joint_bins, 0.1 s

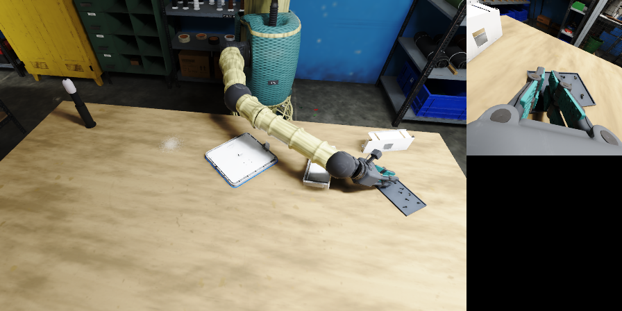R joints 97 7 80 48 -20 -54 -71, 981 234 39, 0 90 -44, 100 0 0, 11. Torso joints 300. Base. Camera 1467 -364 750, -68 7 -73, 11 99 -1

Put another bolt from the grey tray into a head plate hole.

128 128 128 127 128 128 127 25 128 128 128 128
